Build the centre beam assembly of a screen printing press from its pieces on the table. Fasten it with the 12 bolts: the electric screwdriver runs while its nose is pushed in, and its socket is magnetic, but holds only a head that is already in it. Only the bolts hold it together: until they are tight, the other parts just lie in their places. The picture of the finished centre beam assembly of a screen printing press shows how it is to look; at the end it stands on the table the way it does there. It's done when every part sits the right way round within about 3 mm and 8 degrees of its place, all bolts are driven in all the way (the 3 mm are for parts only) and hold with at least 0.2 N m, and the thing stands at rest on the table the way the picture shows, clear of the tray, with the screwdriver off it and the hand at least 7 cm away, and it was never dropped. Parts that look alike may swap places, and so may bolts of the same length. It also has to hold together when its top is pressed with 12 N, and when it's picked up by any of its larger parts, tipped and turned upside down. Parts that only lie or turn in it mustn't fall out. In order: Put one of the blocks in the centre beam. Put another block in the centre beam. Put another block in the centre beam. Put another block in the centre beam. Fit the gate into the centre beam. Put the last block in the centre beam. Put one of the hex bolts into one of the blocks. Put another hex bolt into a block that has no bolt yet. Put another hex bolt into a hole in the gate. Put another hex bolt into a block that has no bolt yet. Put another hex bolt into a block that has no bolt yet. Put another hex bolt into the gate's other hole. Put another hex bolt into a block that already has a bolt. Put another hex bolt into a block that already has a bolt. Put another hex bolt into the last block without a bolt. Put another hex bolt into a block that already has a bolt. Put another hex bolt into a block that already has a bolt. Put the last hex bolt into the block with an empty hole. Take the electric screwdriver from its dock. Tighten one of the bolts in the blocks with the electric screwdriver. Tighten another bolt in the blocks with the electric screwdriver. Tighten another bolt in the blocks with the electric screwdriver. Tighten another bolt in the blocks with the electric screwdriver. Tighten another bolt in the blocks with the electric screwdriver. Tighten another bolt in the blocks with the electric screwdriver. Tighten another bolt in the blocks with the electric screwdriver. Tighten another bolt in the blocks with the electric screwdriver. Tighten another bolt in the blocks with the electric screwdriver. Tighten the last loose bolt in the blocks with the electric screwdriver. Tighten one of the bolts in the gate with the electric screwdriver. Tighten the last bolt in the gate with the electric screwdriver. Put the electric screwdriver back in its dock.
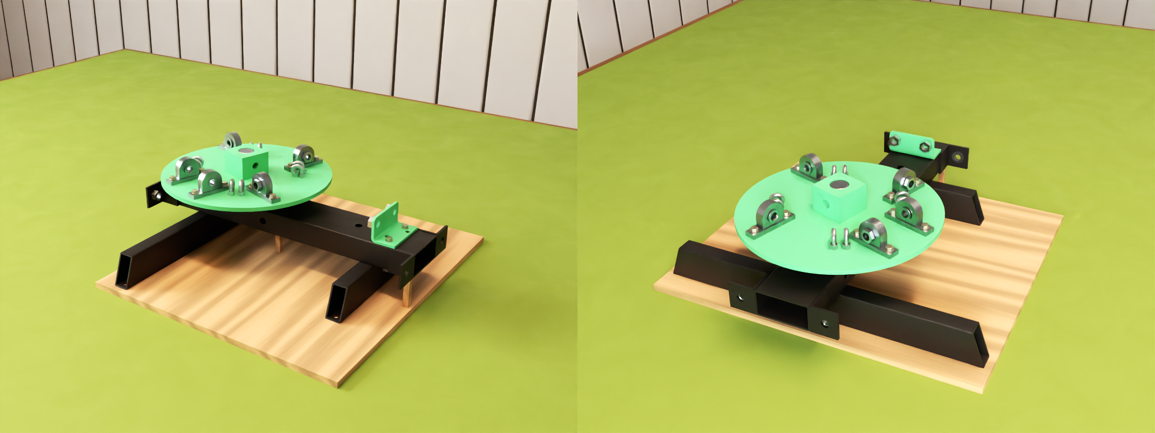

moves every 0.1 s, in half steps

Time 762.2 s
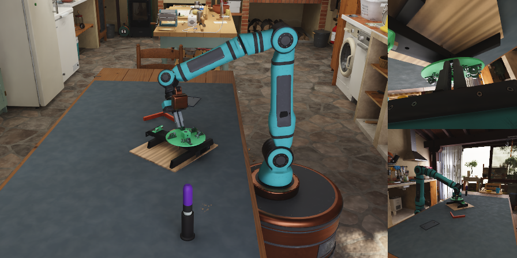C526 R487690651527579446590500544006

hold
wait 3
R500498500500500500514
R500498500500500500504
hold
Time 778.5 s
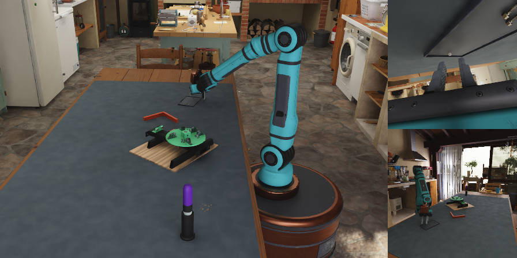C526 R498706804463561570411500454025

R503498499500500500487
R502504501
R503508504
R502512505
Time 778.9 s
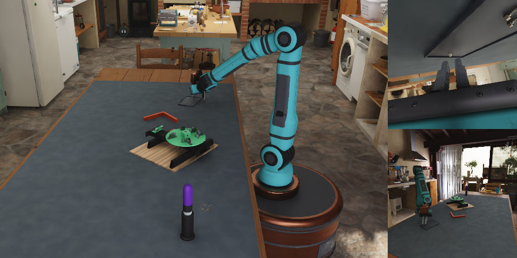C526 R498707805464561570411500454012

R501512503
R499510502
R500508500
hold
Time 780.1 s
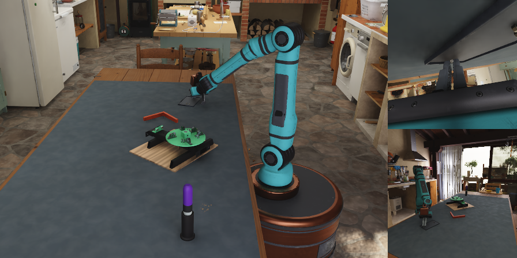C526 R498710805463561570411500454006

hold
hold
R501498498
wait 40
R502490496
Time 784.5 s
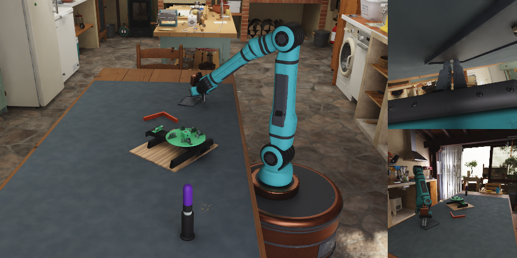C526 R498710805463561570411500454006

R501472494
R501452489500498500500
R500436482498494499500
R502434474495490497500
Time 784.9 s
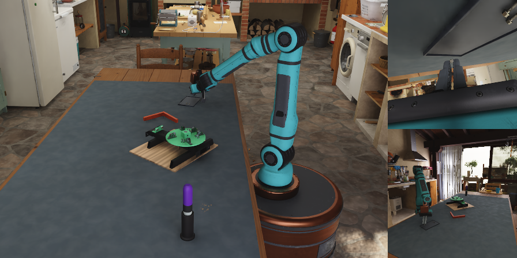C526 R498705804463561570412500453006

R502442467493484496500
R501450464491478495500
R500458463490476497500
R500462465490476496500
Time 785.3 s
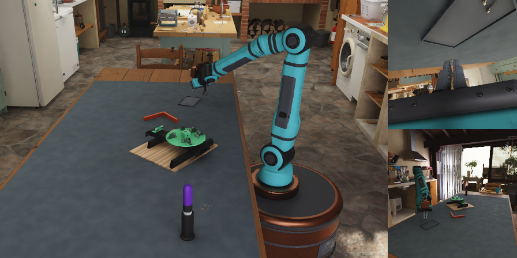C526 R498696799458565563417500444006

R500466464491476496500
R501468461490474493500
R500468457490472493500
R499464448489468491500
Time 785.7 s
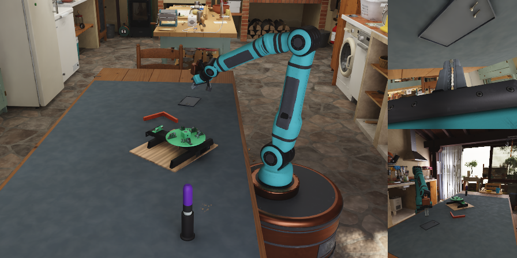C526 R498691793452570554425499434006

R497458434486462488500
R494454417484454485500
R494452398482444481500
R495450382482436479500
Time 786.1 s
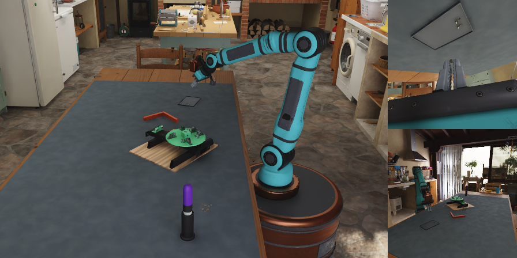C526 R497684782448577537442499419006

R494452371483432476500
R495454369485432474500
R496460369486432471500
R500464368489434470500
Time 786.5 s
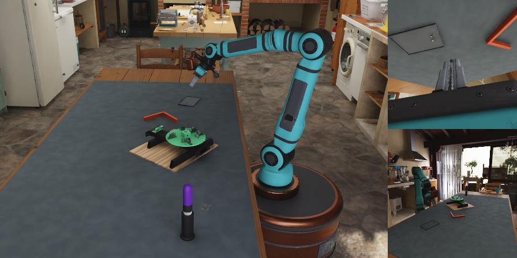C526 R496677761451586511476499403006

R499466368490434469500
R499470368493434469500
R499474366496436468500
R497478364501436468500
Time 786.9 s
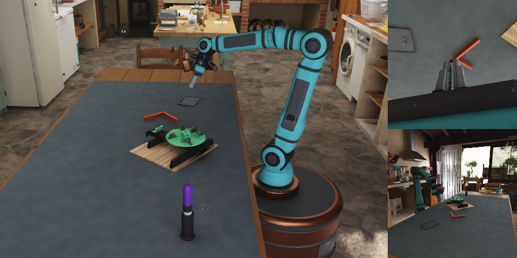C526 R495672740466594493512496401006

R498480363504436468500
R497482363506436469500
R496486365509436469500
R495488367511438472500
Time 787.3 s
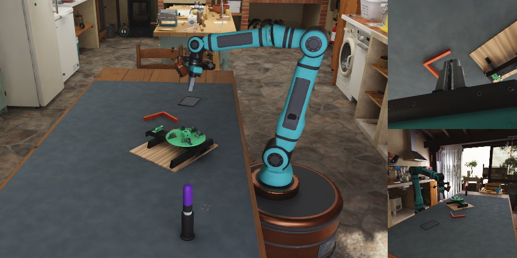C526 R494670717486598487545495411006

R494488369514438473500
R494488369516438475500
R495490369519438474500
R498494370520438478500
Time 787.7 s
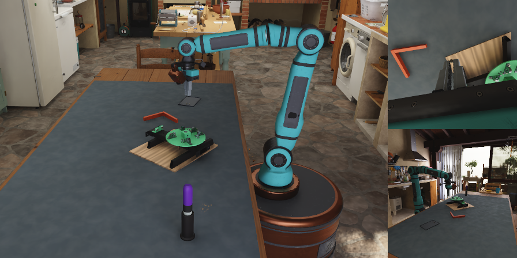C526 R493668696504600494573493432006

R500500368522438479500
R502504371523438481500
R501508372527438482500
R499514377528436485500
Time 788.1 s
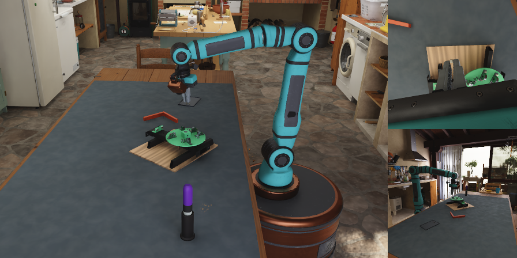C526 R493669674514598511591492460006

R497520379530436489500
R494530382531434492500
R497538384532432496500
R498548393530438498500
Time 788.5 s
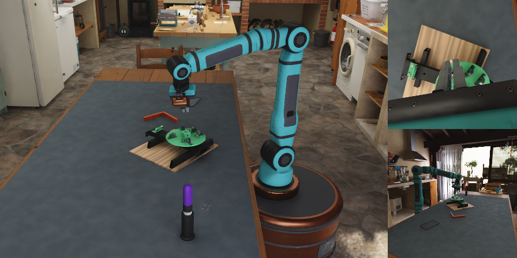C526 R492673655511594533599490495006

R499556412524450501500
R498562436516466501500
R500560464
R500548484504492501500
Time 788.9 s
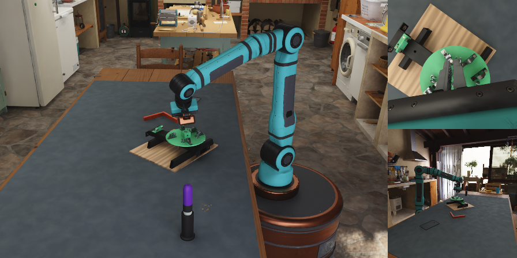C526 R492682643503589545598489516006

R501530494
R502516498
hold
R502502500
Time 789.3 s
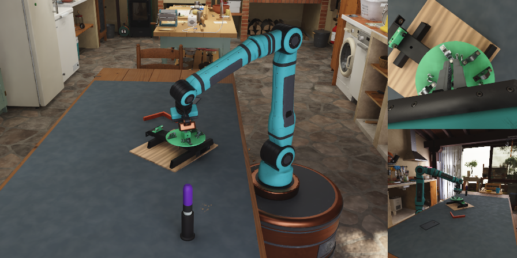C526 R492687642502589546598489518006

hold
hold
hold
hold
R502498502
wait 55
R504500503500498500500
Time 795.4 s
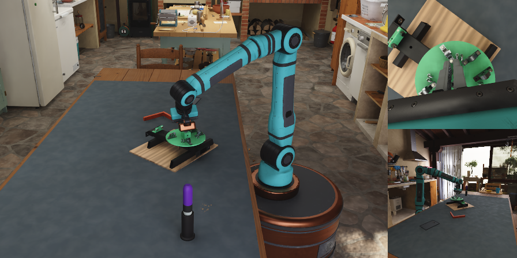C526 R492688642501589546598489518006

R504502503500496500500
R504504503
R502506502
R502506502
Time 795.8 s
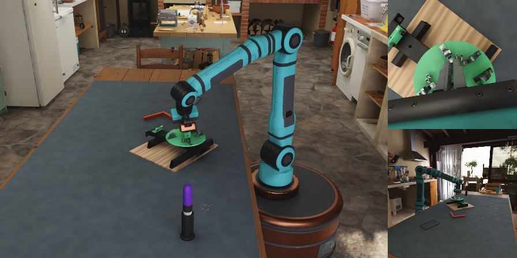C526 R492689642501589546598489519006

hold
R502502502
hold
hold
R504500501
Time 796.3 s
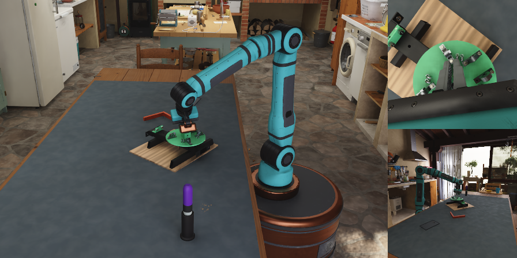C526 R492689642501589546598489519006

hold
R502500502
R502500502
hold
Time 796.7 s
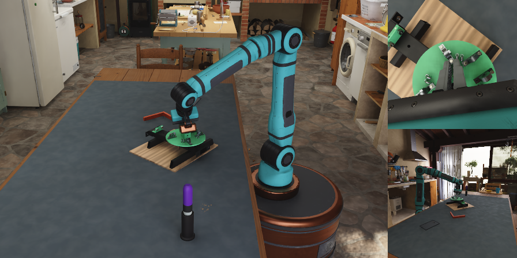C526 R492690642501589546598489519006

hold
hold
hold
hold
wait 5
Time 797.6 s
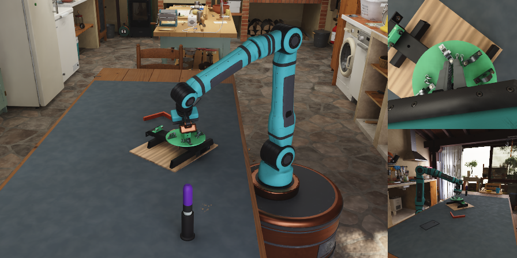C526 R492690642501589546598489519006

hold
hold
R502498500500500500514
R502498500500500500504
hold
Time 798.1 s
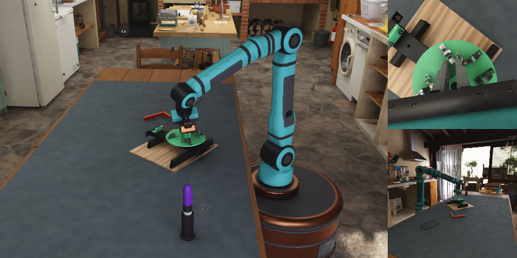C526 R493690642501589546597489519011

hold
hold
R500498502
hold
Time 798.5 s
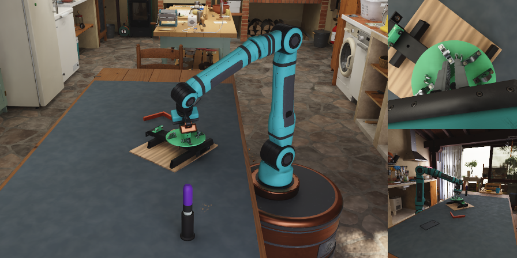C526 R493690642501589546597489519011

hold
R500498502500500502500
hold
hold
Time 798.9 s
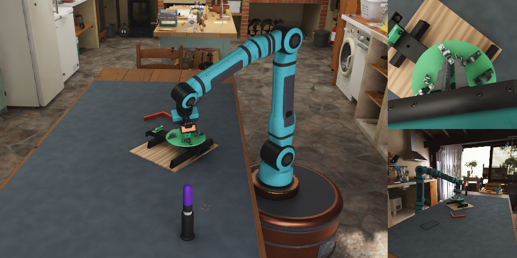C526 R493690642501589546597489519010

hold
hold
hold
hold
hold
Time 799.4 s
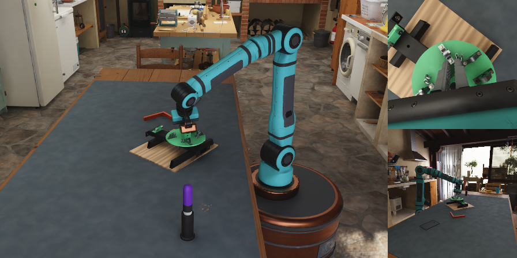C526 R493690642501589546598489519010

hold
hold
hold
hold
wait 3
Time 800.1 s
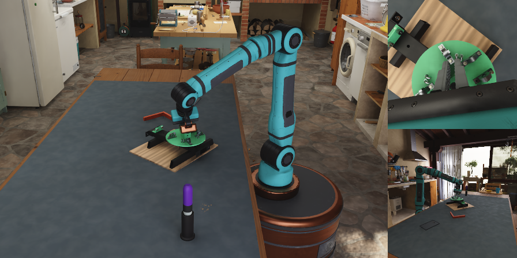C526 R493690642501589546598489519010

hold
hold
hold
hold
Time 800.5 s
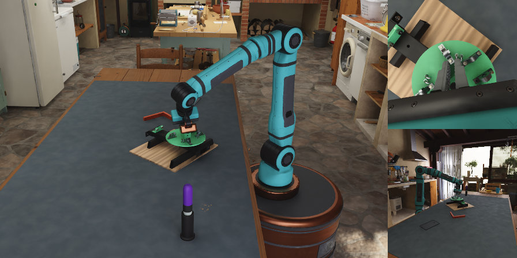C526 R493690642501589546598489519010

hold
hold
hold
hold
hold
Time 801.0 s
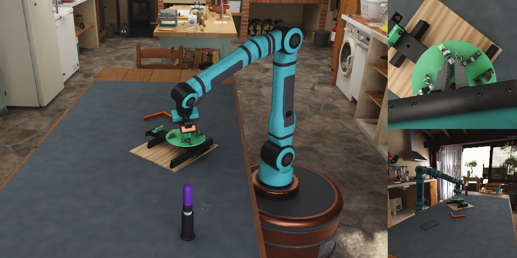C526 R493690642501589546598489519010

hold
hold
hold
hold
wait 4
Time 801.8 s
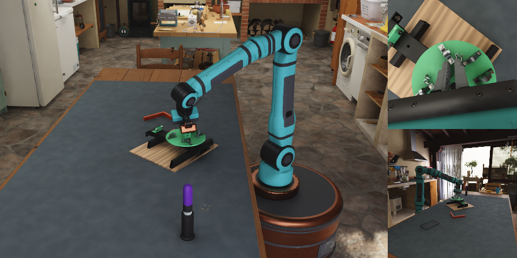C526 R493690642501589546598489519010

hold
hold
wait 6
R500496502
R500480500
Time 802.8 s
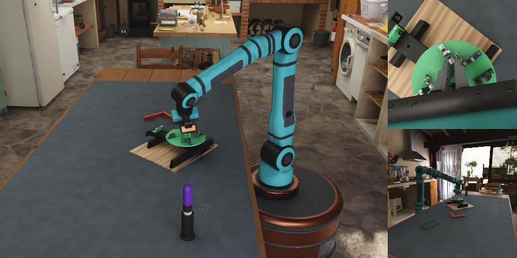C526 R493690642501589546598489519010

R501462504
R501452525492502498500
R502456551484504497504
R500472584474506497500
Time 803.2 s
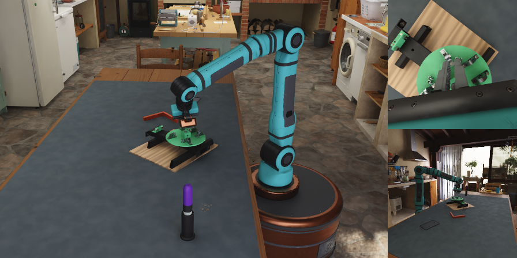C526 R492684645502590543598489519011

R498486606466510496507
R498494622462510497500
R498498628462512497505
R499502630464510498500
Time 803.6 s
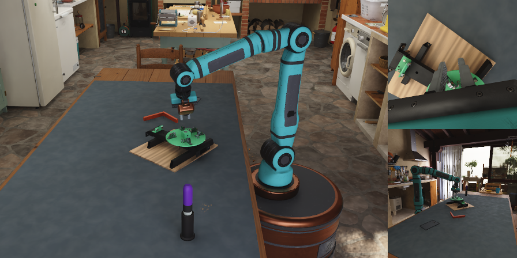C526 R492683660505596527598490516023

R498506629464510498500
R498510629466510499500
R499512629466510499500
R498512629468510500500
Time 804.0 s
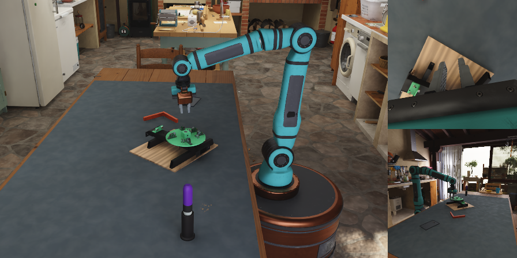C526 R491684684508600503599492512023

R499512629468512500505
R501512627468512501500
R505514627468510501500
R505516625468510502497
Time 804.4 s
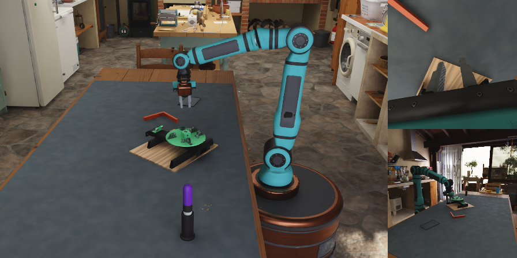C526 R491686705507598484600494507028

R504518625468510502500
R501518624468512502500
R501520628468512503500
R501520628468512503500
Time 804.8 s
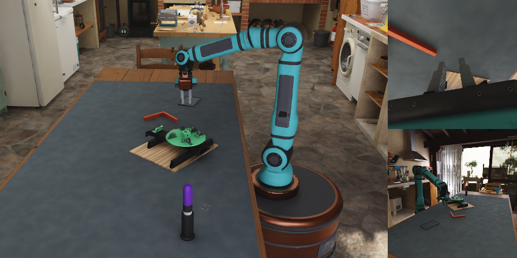C526 R491689725504594465600496501025

R501522628468512504500
R501522624468510504500
R501524624468512503500
R501524624466512503500
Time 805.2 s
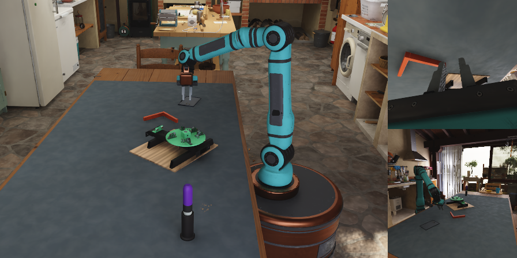C526 R491693746499585448600498495025

R498526626466512506500
R499528624464512506500
R498532623462514507500
R499534611464514506500
